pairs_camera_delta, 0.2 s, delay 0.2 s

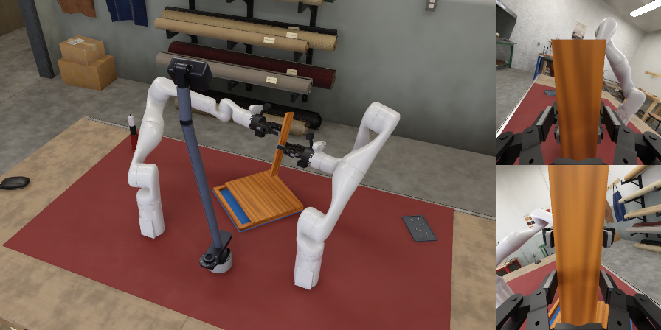R 160 -80 1864, -80 -37 48, 56 -17 81, 59. L 143 -142 1863, 80 37 -47, -56 17 -81, 71. Camera 2074, 1 -80 -60

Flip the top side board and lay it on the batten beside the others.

R: position x=+0 y=+0 z=+0 grip=-5 | L: position x=+0 y=+0 z=+0 grip=-15
